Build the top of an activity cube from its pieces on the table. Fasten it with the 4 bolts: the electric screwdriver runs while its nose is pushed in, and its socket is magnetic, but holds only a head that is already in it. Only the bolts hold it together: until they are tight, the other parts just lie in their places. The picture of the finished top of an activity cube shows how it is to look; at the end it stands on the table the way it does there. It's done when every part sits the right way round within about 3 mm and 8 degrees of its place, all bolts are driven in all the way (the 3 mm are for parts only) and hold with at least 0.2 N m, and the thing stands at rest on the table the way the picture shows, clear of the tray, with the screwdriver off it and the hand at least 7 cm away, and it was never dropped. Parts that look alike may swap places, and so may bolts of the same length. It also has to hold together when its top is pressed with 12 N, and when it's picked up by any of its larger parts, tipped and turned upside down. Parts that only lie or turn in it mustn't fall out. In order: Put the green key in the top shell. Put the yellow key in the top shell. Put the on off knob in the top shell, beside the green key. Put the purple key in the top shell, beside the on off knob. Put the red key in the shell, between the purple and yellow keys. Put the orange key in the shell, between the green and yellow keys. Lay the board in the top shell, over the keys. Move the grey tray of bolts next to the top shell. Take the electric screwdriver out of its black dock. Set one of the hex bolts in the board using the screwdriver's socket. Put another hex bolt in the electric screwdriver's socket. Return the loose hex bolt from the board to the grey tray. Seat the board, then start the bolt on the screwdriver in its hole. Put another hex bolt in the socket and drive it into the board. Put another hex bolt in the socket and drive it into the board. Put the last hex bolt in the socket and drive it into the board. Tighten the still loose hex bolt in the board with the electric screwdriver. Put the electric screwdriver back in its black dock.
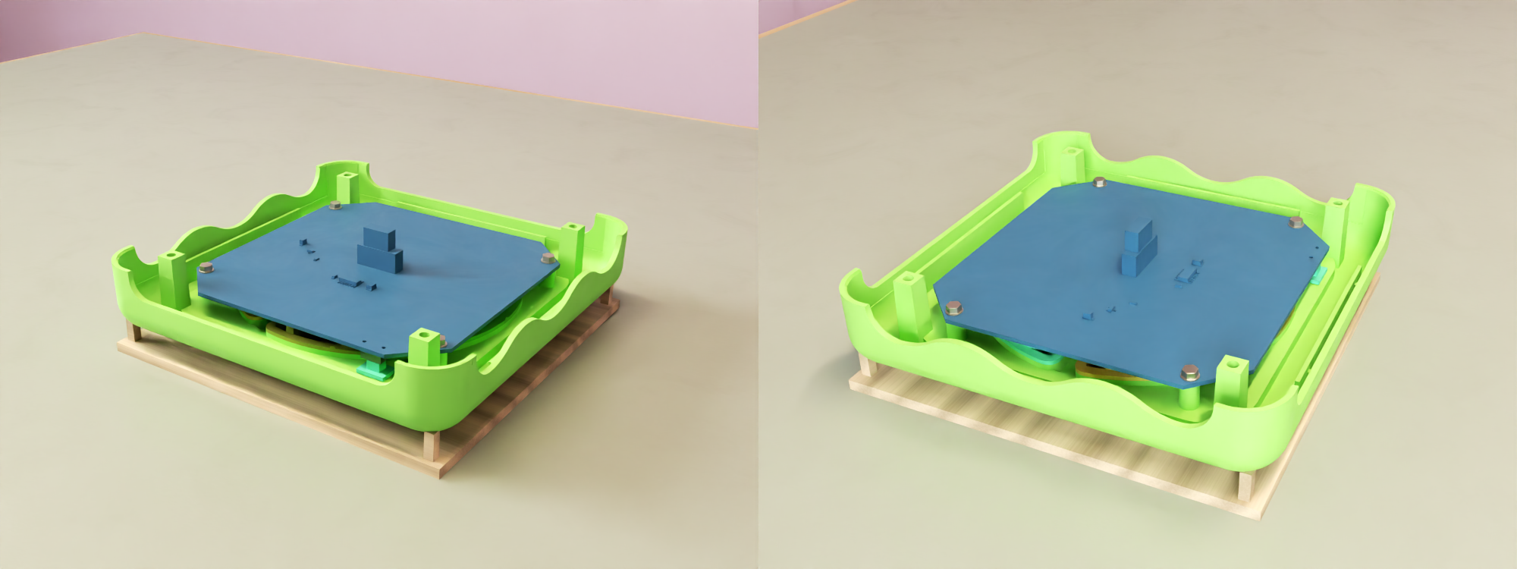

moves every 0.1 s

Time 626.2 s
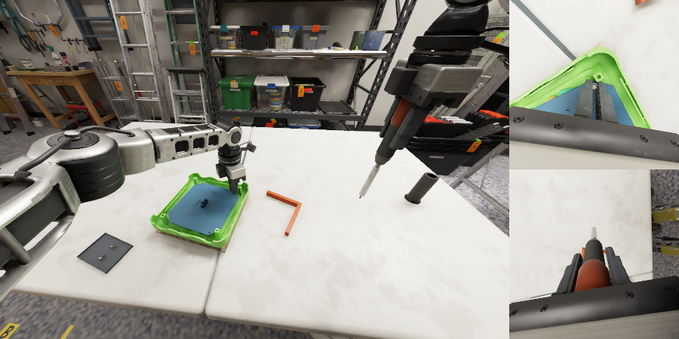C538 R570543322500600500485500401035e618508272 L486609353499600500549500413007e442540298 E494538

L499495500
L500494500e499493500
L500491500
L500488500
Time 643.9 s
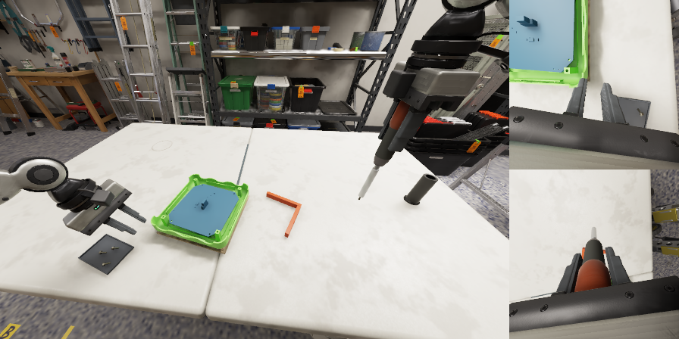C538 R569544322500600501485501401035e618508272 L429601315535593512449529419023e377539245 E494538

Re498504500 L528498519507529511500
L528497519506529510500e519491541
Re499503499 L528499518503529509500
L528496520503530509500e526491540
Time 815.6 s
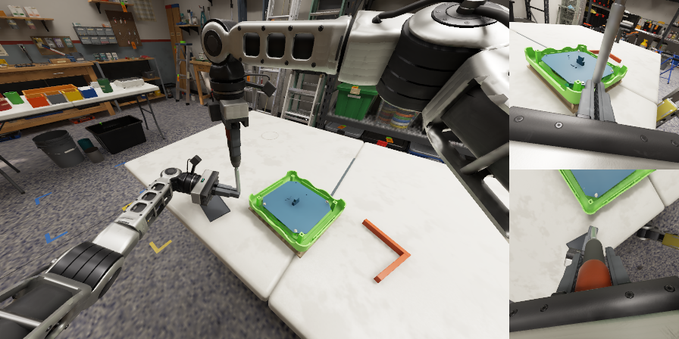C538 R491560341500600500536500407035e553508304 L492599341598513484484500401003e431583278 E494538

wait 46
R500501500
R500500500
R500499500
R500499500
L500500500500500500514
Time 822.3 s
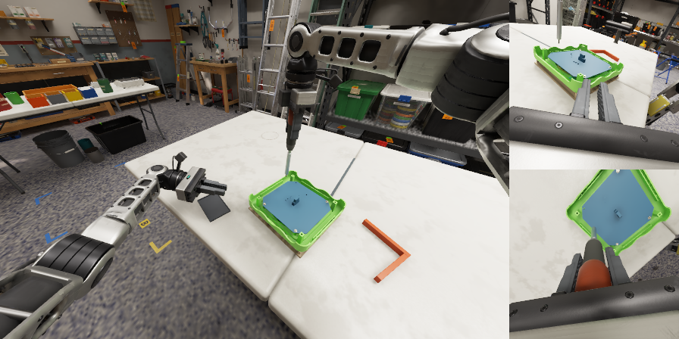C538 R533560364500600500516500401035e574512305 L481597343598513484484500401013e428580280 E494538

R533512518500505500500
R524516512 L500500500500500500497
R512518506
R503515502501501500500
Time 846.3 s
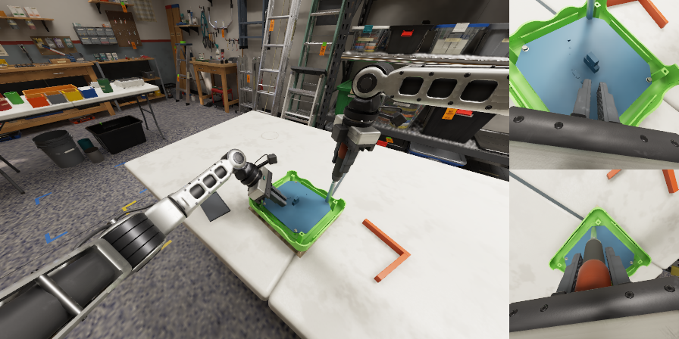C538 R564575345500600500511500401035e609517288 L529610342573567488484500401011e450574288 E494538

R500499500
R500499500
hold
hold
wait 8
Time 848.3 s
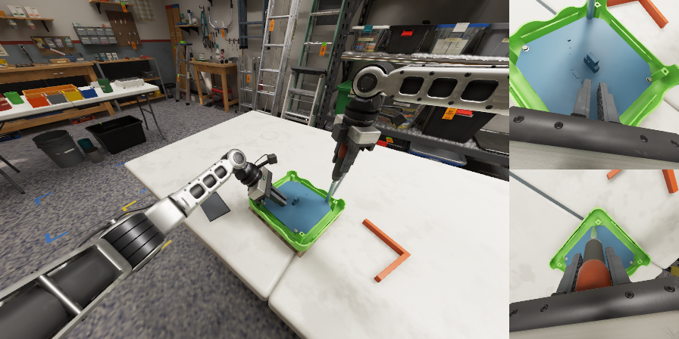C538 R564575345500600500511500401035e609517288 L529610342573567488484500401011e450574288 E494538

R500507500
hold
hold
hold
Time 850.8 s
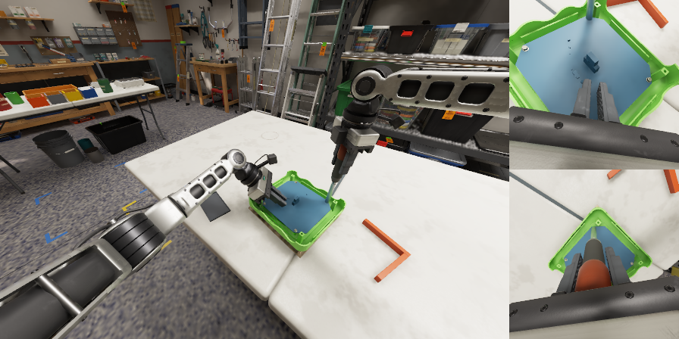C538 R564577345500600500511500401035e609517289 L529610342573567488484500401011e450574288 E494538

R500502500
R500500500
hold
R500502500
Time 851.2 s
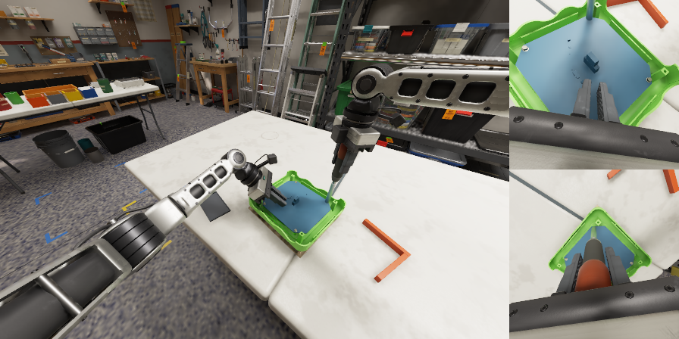C538 R564576345500600500511500401035e609517288 L529610342573567488484500401011e450574288 E494538

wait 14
R500500500
R500496500
R500491500
R500487500
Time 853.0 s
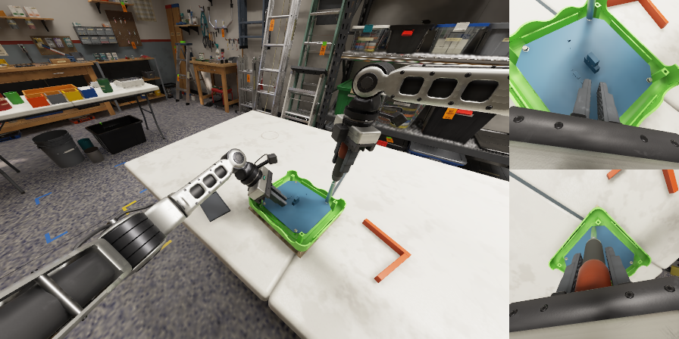C538 R564574344500600500511500401035e609517288 L529610342573567488484500401011e450574287 E494538

R500489500
hold
hold
hold
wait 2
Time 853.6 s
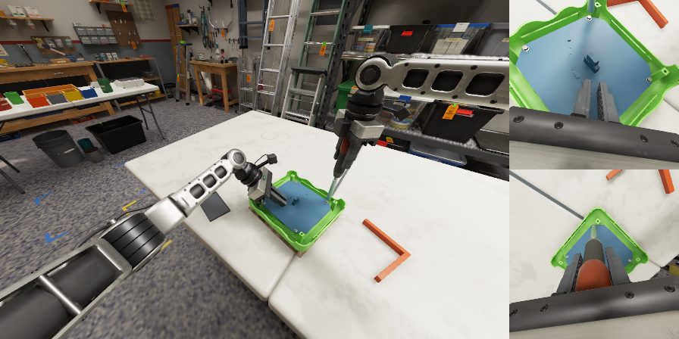C538 R564572344500600500511500401035e608516288 L529610342573567488484500401011e450574288 E494538

hold
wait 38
R500497500 L499500499500500501500
R500489500 L497490499501500504500e493493504
R501479497 L492479497501500508500
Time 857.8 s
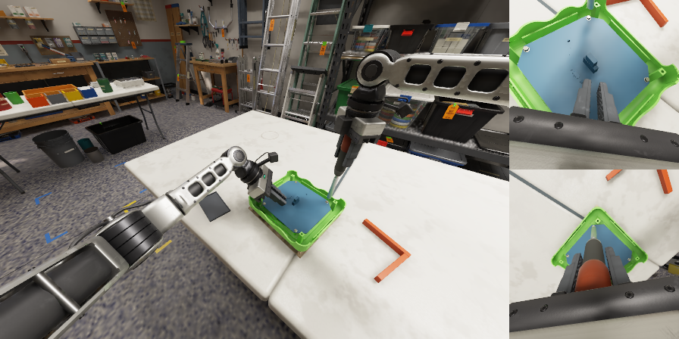C538 R564569344500600500511500401035e608515287 L528608342570570489484500401011e449573288 E494538

R503472486 L477473493502500512500
R506470476500500499500e511489483 L462475488502500515500
R507469471 L454477485502500516500
R507470469 L452477484502500516500
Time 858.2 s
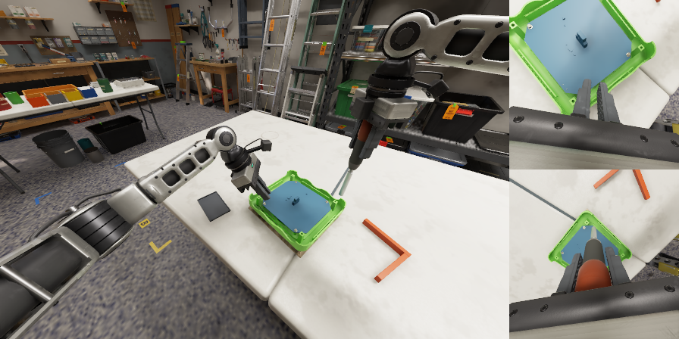C538 R567556334501600500511500401035e613511281 L511597337553584492485500401011e436568290 E494538

R507471470 L451478484502500515500
R506474472 L451478484502500515500
R505480479 L451478485502501515500e470480497
R504486486 L451478485502501515500
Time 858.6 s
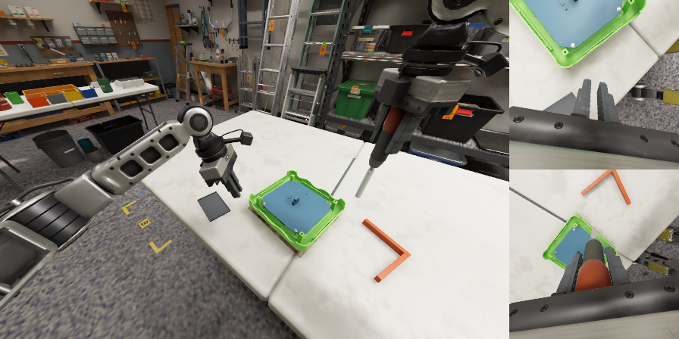C538 R569546323501600500511500401035e618510274 L490587330533594496485501401011e422561288 E494538

R501493493 L451478485501500514500e469474494
R500497497 L451477484501500512500e465465492
L451477484501501510500e464464487
L452476484500501508500e465464483
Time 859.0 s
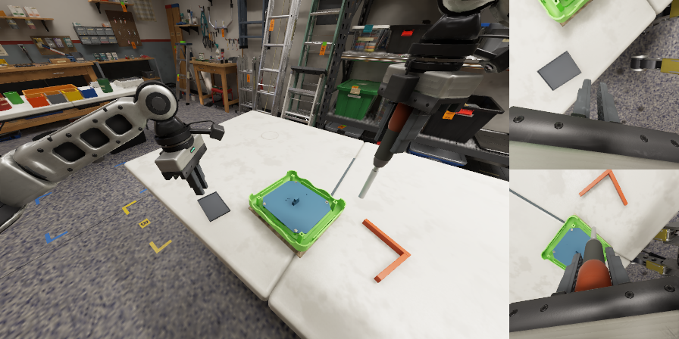C538 R569545322501600500511500401035e618510273 L469577323516599498484501401011e407549284 E494538

Re500499499 L453476484500500507500e466464478
L453476484500500505500e469472475
L454475483500500504500e471474472
L454477483500500504500
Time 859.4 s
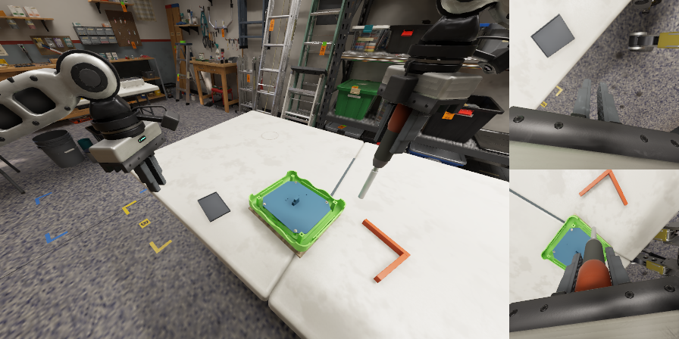C538 R569546322501600500511500401035e618511273 L449568316509600499485500401011e393537273 E494538

L454476484500500504500e477479469
L453477484500500505500e480481468
L454476485500500504500e483483469
L459478485500500504500
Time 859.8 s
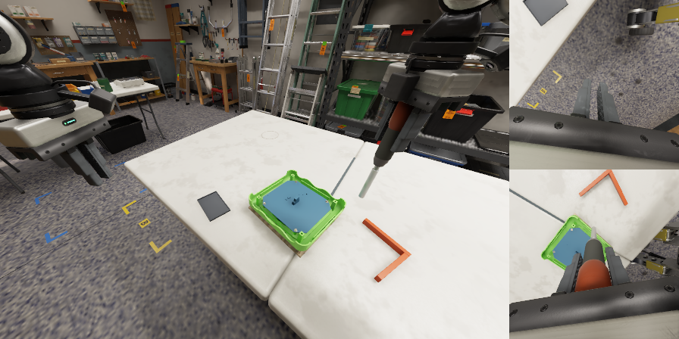C538 R569545322501600500511500401035e618510273 L428557309503600500485500401011e384528259 E494538

L468484488e490490478
L478490492500500502500
L489494497
L496498499500500501500
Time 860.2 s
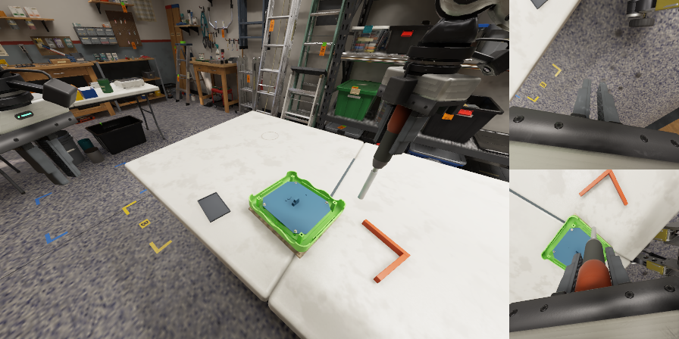C538 R569546322501600500511500401035e618510273 L420553306500600500485500401011e380526252 E494538

hold
hold
hold
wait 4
B500500502
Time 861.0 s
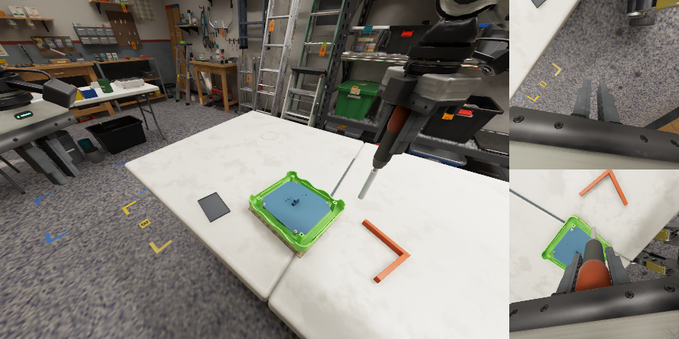C538 R569546322501600500511500401035e618510273 L420553306500600500485500401011e380526252 E494538

R497499502500499500500 L498500498500499500500 B500500512
R490499506500497500500 L492500492500497500500 B500500526
R483499509500496500500 L486500487500496500500 B500500533
R486499507500497500500 L489500489500497500500 B500500528
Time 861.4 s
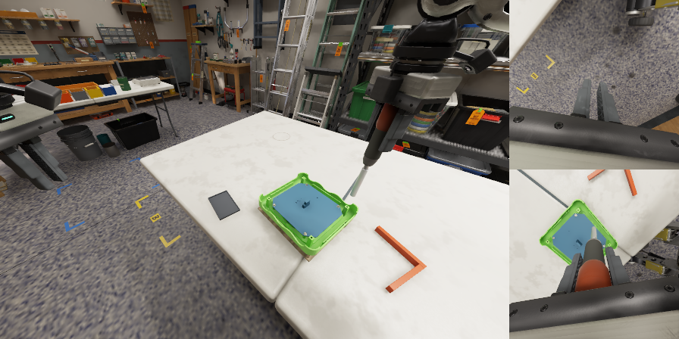C538 R565546325501600499515499401035e616509275 L417553302500600500489500401011e380526250 E494538

R499499501501500500500 L499500499500500500500 B499500514
R511499495501502500500 L509499507500502500500 B496500507
R511499494500502500500 L509500508500503500500e504495509 B490500512
R501499498 L501500500500501500500 B483500523
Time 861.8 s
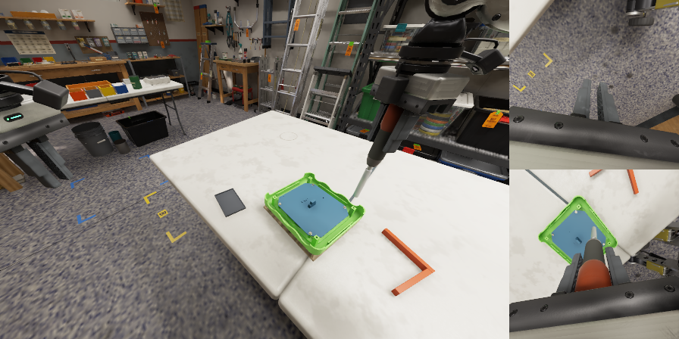C538 R567546324501600500513500401035e617509274 L418553304500600500486500401011e379526251 E494538

R490498502500498500500 L492500492500498500500 B476499533
R485498506500496500500 L488500488500496500500 B470499541
R485499507500496500500 L488499487500496500500 B465498549
R485499506501497500500 L488499487500496500500 B460498556
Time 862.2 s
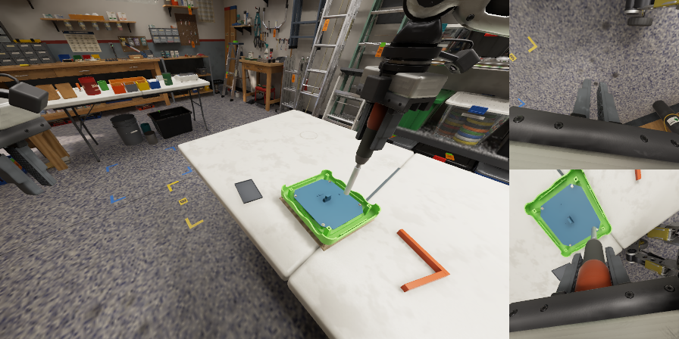C538 R561546326501600499518499402035e614508278 L414553299500600499492499400011e378527250 E494538

R486499506501497500500 L489500488500496500500 B455498563
R487498505500497500500 L490500489500497500500 B451497568
R488498504500497500500 L491499490500498500500 B448496572
R491499503500497500500 L494499492500498500500 B446496576
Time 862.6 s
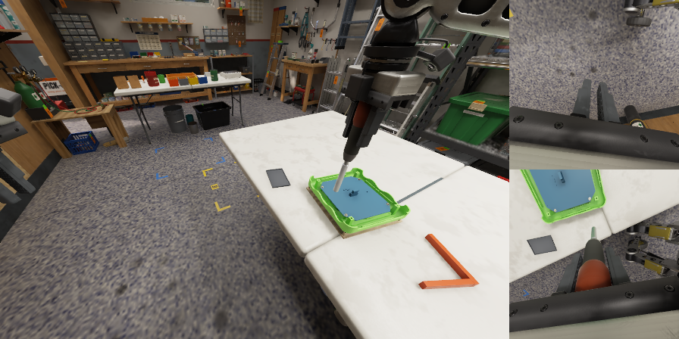C538 R556546329501600500523499403035e611506282 L410553295500600499496499400011e377528246 E494538

R493499503 L495499493501498500500 B444496579
R494499502501499500500 L495500495 B443496580
R496499501501499500500 L497500497500499500500 B443496580
B444496579
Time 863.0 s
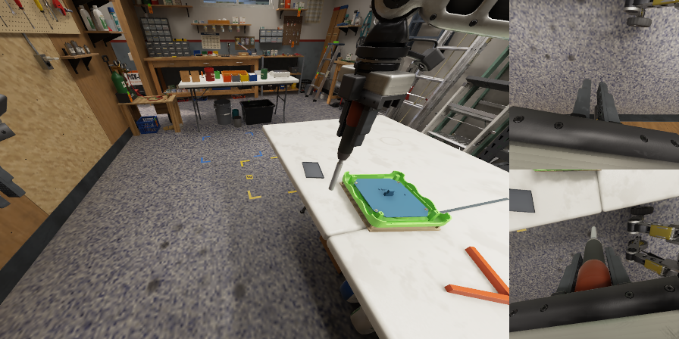C538 R553546330501600500524500403035e609505284 L408553293500600500498500400011e376529243 E494538

R501499500 L502500500 B446496576
R504499499 L503500502 B448496573
R506499498500501501500 L504500504500501501500 B450496569
R507500497500502501500 L505500505500502500500 B454497564
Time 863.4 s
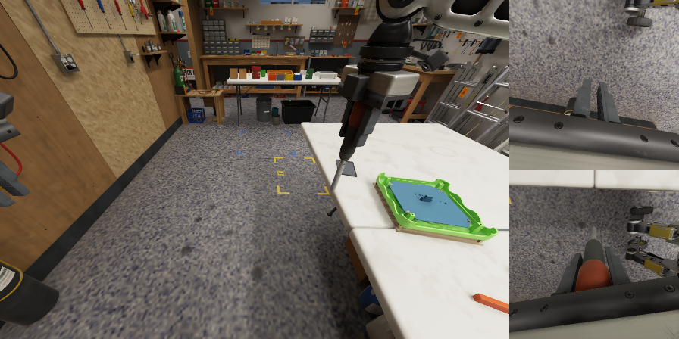C538 R555546329500600500523500403035e609506284 L409553294500600500497500400011e376529243 E494538

R508499496500502500500 L506500507500502500500 B459498558
R510499497500502500500 L507500509500503500500 B464499551
R512500496500503500500 L509500510499503500500 B469499543
R514500494500504500500 L511499510499503500500 B475499535
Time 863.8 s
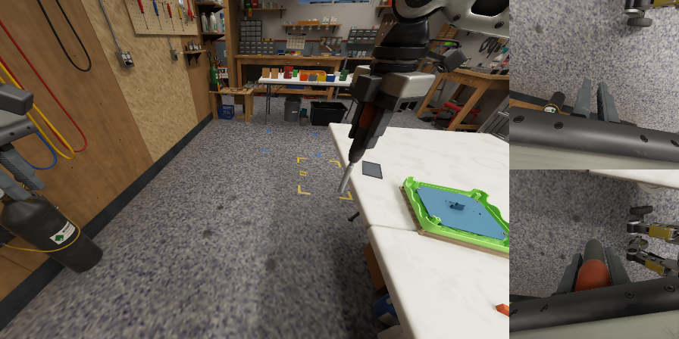C538 R560546327501600500520500402035e612507281 L413553298500600500493500400011e377528245 E494538

R515500494500504500500 L511500512500503500500 B482499526
R515500494499503500500 L512500513500504500500 B488500517
R515499493499503500500 L513500513500504500500 B495500508
R515499492500504500500 L512500513500504500500 B499500499
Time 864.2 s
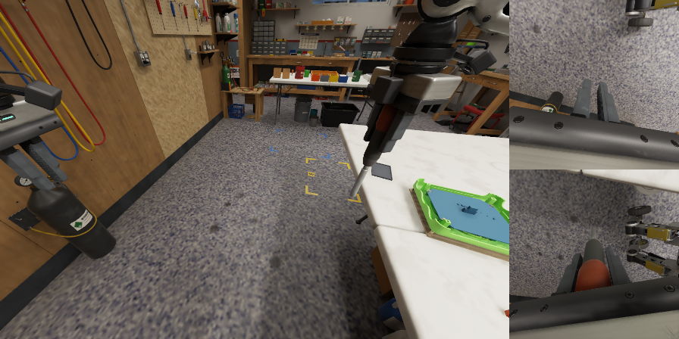C538 R566546324501600500514500401035e616510277 L418553303500600500488500401011e379526248 E494538

R516499492500505500500e510504486 L513501513500504500500 B500500491
R515499491500504500500 L512501511500504500500e507494512 B500500483
R513499491500503500500 L511499510500504500500 B500500476
R512499492500503500500 L511499510501503500500 B500500469
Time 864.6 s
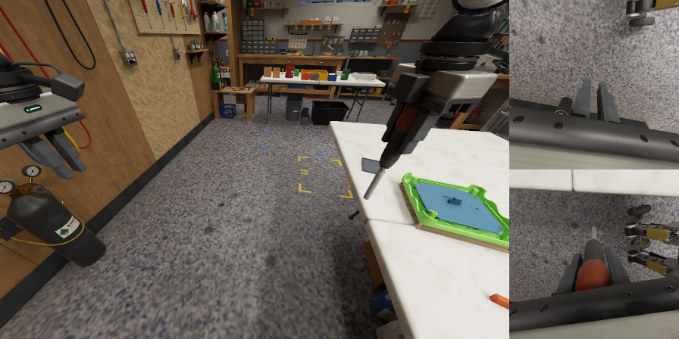C538 R573545320500600500508500400035e619511273 L423552308500600500481500402011e381523253 E494538

R511499492500504500500 L511500509500503500500 B500500462
R511499492500503500500 L510500508500503500500 B499500456
R511499493500503500500 L510500508500503500500 B499500450
R510499492500503500500 L509500507501503500500 B500500444
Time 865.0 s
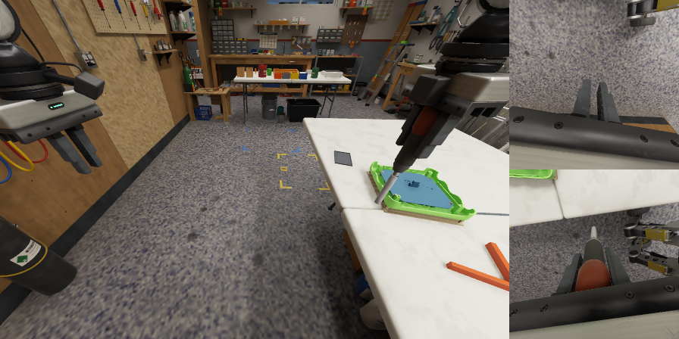C538 R577545317500600500503500400035e622514270 L428552312500600500477500403011e384522256 E494538

R509499493500503499500 L509500507501503500500 B500500438
R508499494 L508500507500503500500 B500500434
R508499493500502500500 L508500506 B500500430
R507499494500502500500 L507500505500502500500 B500500426
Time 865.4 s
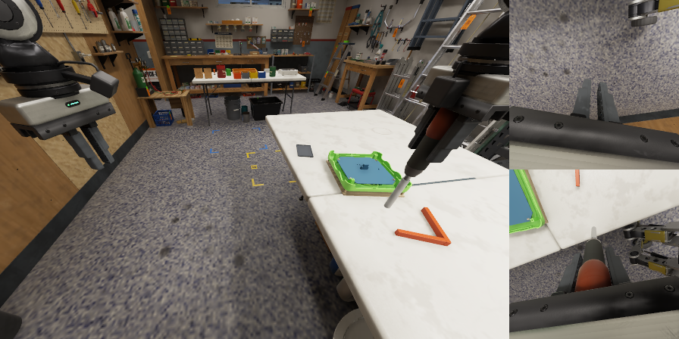C538 R581545314501600500500500400035e624516268 L431552315500600500474500404011e386521259 E494538

R506499495500502500500 L506500504 B500500423
R505499496500502500500 L505500503500501500500 B500500421
R504499497 L504500503500501500500 B500500419
R503498497500501500500 L504500502 B500500418
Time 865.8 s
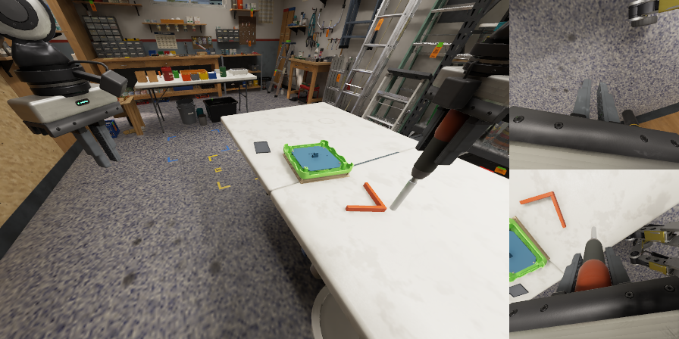C538 R583545312501600500497500400035e625518266 L433552316500600499472499404011e387521261 E494538

R502498497 L503500501501501500500 B500500418
B500500418
B500500419
R499500501 L499500500 B500500421
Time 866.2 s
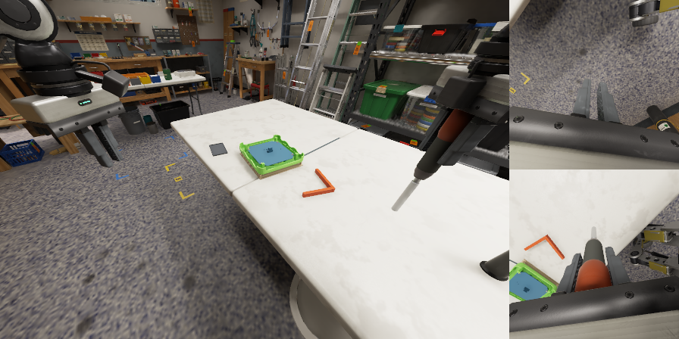C538 R583545312500600500497500400035e625518265 L434552317500600500471500404011e387521262 E494538

R498500502 L498500499 B500500423
R497499502 L496500498500499500500 B500500426
R496498503500499500500 L495500497 B500500430
R495499504500498500500 L495500496500498500500 B500500434
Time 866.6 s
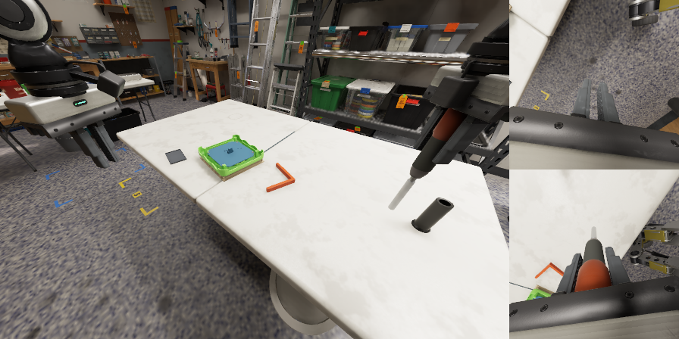C538 R582545313500600500498500400035e625517266 L432552316500600500472500404011e387521261 E494538

R494499504500498500500 L494500495 B500500439
R493499505500498500500 L493499495500498500500 B500500444
R492499506500498500500 L492499494500498500500 B500500450
R492499506500498500500 L492500493500498500500 B500500456
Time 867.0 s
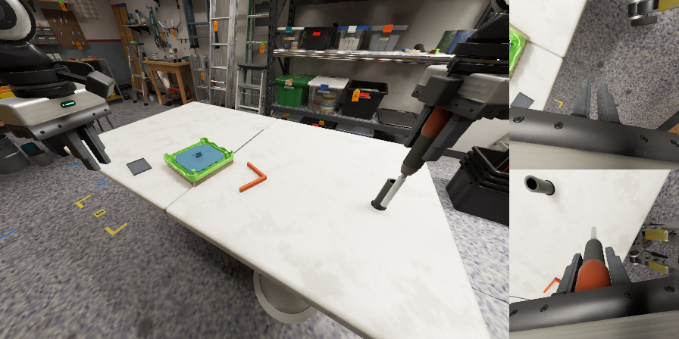C538 R579545316500600500501500400035e624516267 L429552313500600500475500403011e385522260 E494538

R491499506500497500500e495491506 L491500493500497500500 B500500462
R490499507500497500500 L490500492500497500500 B500500469
R489498507500497500500 L490501491500497500500 B500500477
R489499507500497500500 L489501491500497500500 B500500484
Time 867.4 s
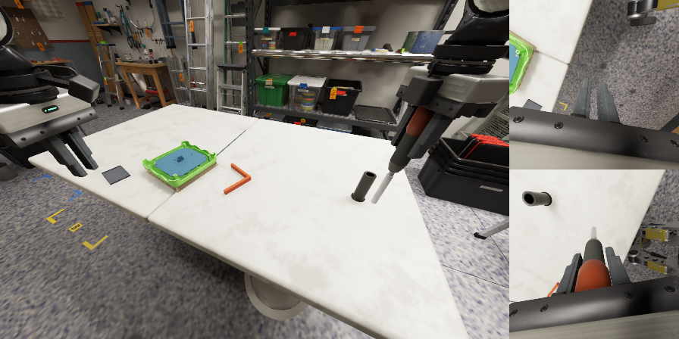C538 R575545319500600500506500400035e622513269 L425553310500600500480500402011e383523257 E494538

R488499508500497500500 L489500491500497500500 B500500491
R488499508500497500500 L490500491500497500500
R489499506500497500500 L491500492500497500500
R492499504 L493500494500498500500
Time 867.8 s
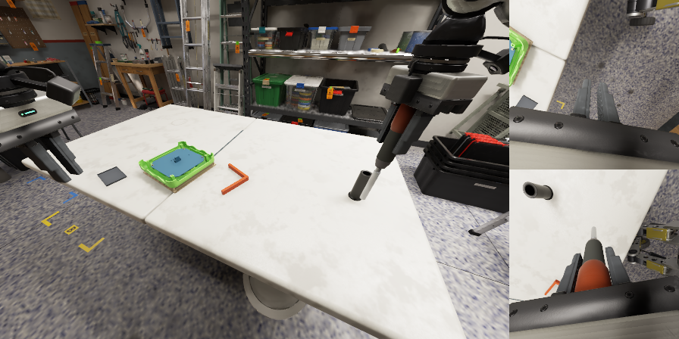C538 R570545322500600500510500401035e619511272 L421553306500600500484500401011e381524253 E494538

R497499502501499500500 L497499497500499500500
R499499501 L499500499
L500500499
hold
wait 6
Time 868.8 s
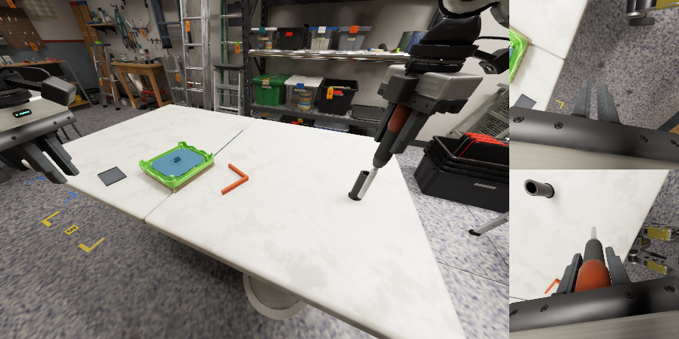C538 R569545322500600500511500401035e618510273 L420552306500600500484500401011e381524252 E494538

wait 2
R501499502
R507500509500502500500
R514500519500504500500
R521501528500505500500
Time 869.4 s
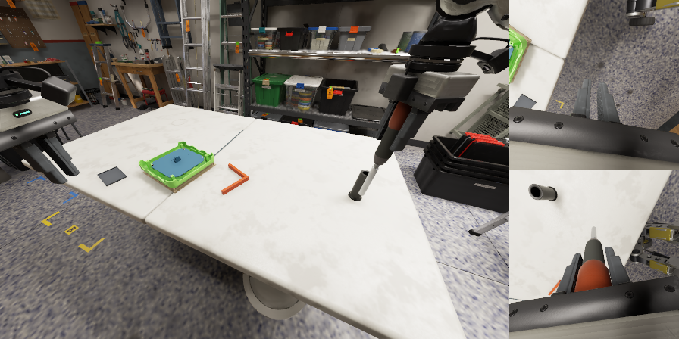C538 R572546326500600500508500400035e618511274 L420552306500600500484500401011e381524252 E494538

R526501535500506500500
R528502538500507500500
R529502539501507499500
R529501539501507499500
